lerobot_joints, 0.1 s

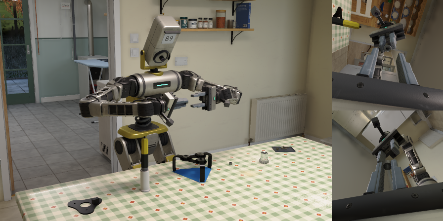R joints 71 63 -68 92 -11 63 -144, 461 -159 364, 0 100 0, -50 0 -86, 15. L joints 73 29 -70 95 -36 30 -155, 460 -98 365, 0 -100 -1, 0 -1 100, 36. Torso joints 390. Base. Camera 1661 -1254 703, -75 62 -23, 64 77 0
{"right_j1.pos": 71.0, "right_j2.pos": 63.2, "right_j3.pos": -68.2, "right_j4.pos": 92.1, "right_j5.pos": -10.7, "right_j6.pos": 63.0, "right_j7.pos": -144.2, "right_grip.pos": 14, "left_j1.pos": 72.8, "left_j2.pos": 29.1, "left_j3.pos": -70.2, "left_j4.pos": 95.1, "left_j5.pos": -36.3, "left_j6.pos": 30.3, "left_j7.pos": -155.1, "left_grip.pos": 33, "t1.pos": 390.4, "forward.pos": 0.0, "left.pos": 0.0, "turn_left.pos": 0.0}

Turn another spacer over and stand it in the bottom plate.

{"right_j1.pos": 71.0, "right_j2.pos": 63.2, "right_j3.pos": -68.2, "right_j4.pos": 92.2, "right_j5.pos": -10.7, "right_j6.pos": 63.0, "right_j7.pos": -144.1, "right_grip.pos": 0, "left_j1.pos": 73.4, "left_j2.pos": 26.8, "left_j3.pos": -71.0, "left_j4.pos": 93.9, "left_j5.pos": -37.2, "left_j6.pos": 29.1, "left_j7.pos": -154.5, "left_grip.pos": 25, "t1.pos": 390.5, "forward.pos": 0.0, "left.pos": 0.0, "turn_left.pos": 0.0}
